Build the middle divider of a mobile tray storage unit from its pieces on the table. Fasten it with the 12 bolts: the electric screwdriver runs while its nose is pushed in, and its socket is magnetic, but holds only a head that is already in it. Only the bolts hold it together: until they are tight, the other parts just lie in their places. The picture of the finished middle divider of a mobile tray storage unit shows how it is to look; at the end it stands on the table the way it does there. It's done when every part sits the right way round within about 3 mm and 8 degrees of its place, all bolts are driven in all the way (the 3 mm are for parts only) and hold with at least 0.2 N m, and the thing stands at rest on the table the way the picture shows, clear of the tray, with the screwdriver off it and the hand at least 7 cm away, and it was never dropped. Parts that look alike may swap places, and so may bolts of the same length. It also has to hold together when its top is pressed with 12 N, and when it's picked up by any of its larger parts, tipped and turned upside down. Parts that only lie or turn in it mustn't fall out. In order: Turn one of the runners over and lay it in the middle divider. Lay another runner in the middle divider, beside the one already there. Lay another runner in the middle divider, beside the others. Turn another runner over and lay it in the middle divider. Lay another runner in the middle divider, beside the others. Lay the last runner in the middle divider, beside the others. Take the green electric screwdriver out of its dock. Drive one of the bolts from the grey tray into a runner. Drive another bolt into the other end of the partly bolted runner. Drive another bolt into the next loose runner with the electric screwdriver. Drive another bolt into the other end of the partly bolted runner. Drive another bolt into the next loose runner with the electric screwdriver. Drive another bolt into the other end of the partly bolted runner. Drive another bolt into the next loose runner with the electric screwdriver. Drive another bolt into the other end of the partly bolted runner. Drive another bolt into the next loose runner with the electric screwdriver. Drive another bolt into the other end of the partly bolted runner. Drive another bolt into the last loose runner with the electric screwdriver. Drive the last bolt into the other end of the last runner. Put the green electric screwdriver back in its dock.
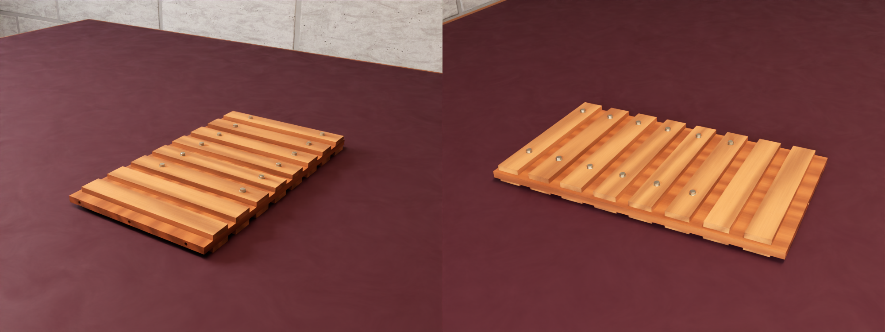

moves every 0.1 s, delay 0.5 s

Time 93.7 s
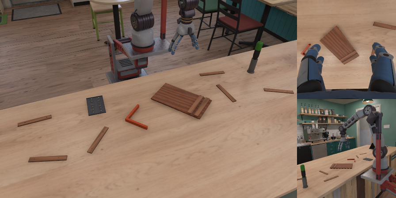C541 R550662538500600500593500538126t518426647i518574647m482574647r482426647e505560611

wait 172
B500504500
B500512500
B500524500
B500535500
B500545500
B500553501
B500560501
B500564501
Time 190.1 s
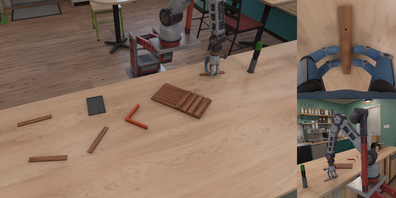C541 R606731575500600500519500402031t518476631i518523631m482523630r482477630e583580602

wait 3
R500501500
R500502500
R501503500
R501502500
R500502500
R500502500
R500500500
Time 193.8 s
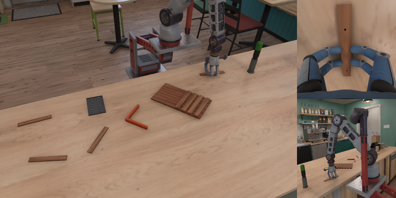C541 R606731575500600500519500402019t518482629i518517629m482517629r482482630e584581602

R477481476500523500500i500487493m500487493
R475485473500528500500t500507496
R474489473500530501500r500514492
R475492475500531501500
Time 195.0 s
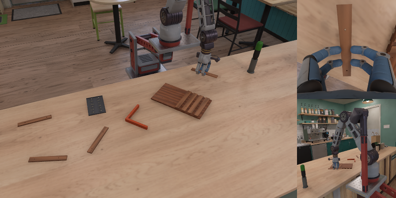C541 R585715553501600500444500417019t518482629i518517630m482517629r482482630e564573601

R478501477499532500500
R477501476500531500500
R477501475500531500500m500488494
R475503474500531501500
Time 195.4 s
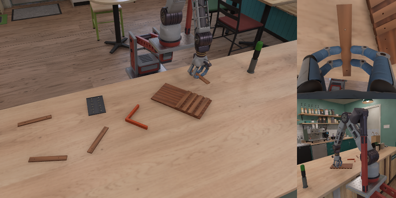C541 R576714544501600500413501451019t518482629i518517630m482517629r482482630e559575597

R473505472500531501500
R471507471500529500500
R471509472499525500500
R475513476499516500500
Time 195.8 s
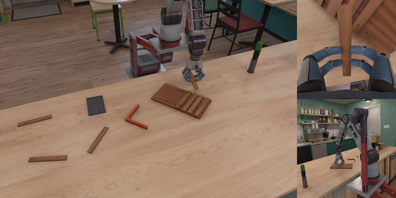C541 R566715534501600500400501496019t518482629i518517630m482517629r482482630e554578592

R481514481500507501500
R488513487500502501500
R493512492
R497510496
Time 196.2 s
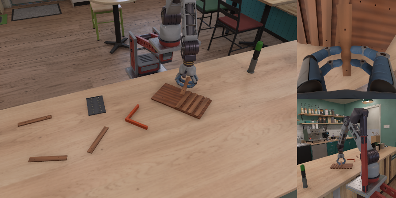C541 R554716523500600500408500540019t518482629i518517630m482517629r482482630e548583584

R499508499
R500504500
R500502500
Rt500507497
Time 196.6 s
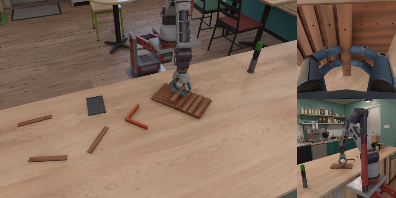C541 R546722514500600500415500553019t518482629i518517630m482517629r482482630e544589577

hold
hold
hold
Ri500488493
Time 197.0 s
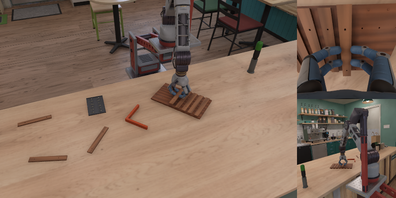C541 R545725513500600500415500553019t518482629i518517630m482517629r482482630e543591575

hold
Rt500506496
Rr500513493
Ri500489494
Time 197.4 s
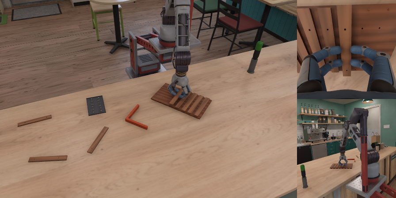C541 R545725513500600500415500553019t518482630i518517630m482517629r482482630e544591575

Rm500489495
hold
R500501500
R501502500t500506497
R501503500500501499500
R500503500
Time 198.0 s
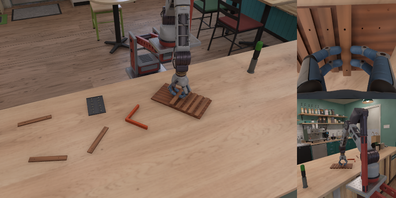C541 R545725513500600500415500553018t518482630i518516629m482517629r482482629e544591575

R499503500
R500502500
R500502499
R500502499
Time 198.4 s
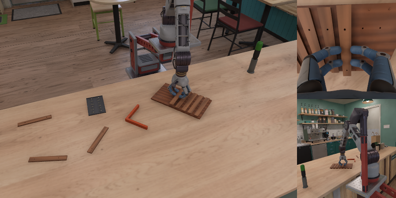C541 R545726513500600500415500553018t518482630i518516629m482517630r482482630e544592575

R500502500
hold
R500502500
R500502500
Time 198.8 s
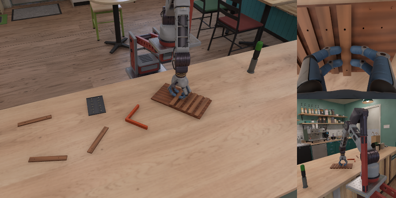C541 R545727513501600500416501554018t518482630i518516629m482517630r482482630e543592574

R500500500
Ri500489495
hold
hold
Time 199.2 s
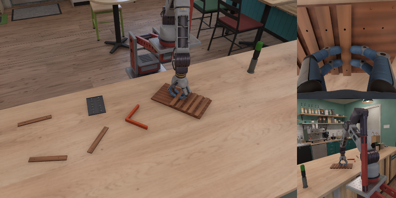C541 R545728513501600500416501554018t518482630i518516629m482517630r482482630e543593574

hold
hold
hold
Rt500505497i500490495m500490495r500511494
Rt500502499i500496498m500495498r500505498
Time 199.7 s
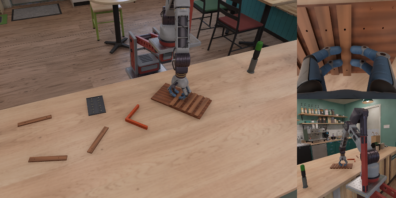C541 R545728513501600500416501554018t518482630i518516630m482517630r482482630e543593574

R501501500t500499500i500500501m500500501r500500501
R501502500i500501500m500501500r500499500
R501502499i500501500m500501500r500500499
Ri500500499m500500499
R501501500t500500501r500500501
R501501501t500500501i500499500r500500501
R500501501
Rm500499500
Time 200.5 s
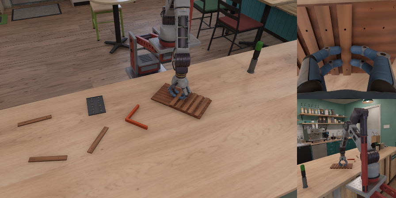C541 R545728513501600500416501554019t518481629i518517630m482517630r482482630e543593574

R499501502
R499501501
R499502500
R499501499r500501500
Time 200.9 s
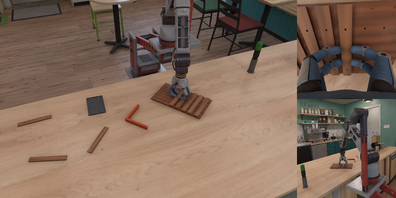C541 R546728513501600500416501554020t518482630i518518630m482518630r482482630e544593574

R499501499500500501500
R500501499
R501501499
hold
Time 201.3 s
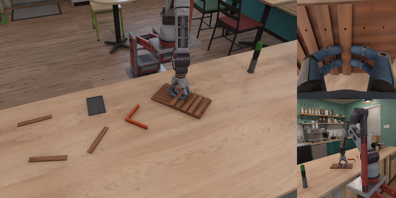C541 R545728513501600500416501554019t518482630i518517630m482517630r482482630e543593574

R501501499
R501501500
R500502500t500499501
hold
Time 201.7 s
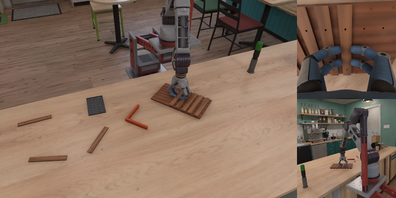C541 R545728513500600500416500554019t518482630i518517630m482517630r482482630e544593574

Ri500499499
Rt500498501
hold
hold
Rm500499499
